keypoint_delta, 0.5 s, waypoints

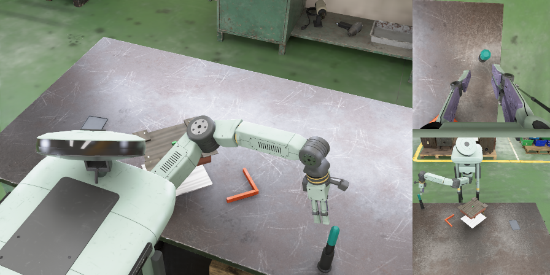R 348 1181 903, 23 97 -12, -37 -2 -93, 44. Base. Camera 1448, -1 69 73, 100 1 0

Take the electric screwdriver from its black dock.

R568510457448508524440510528
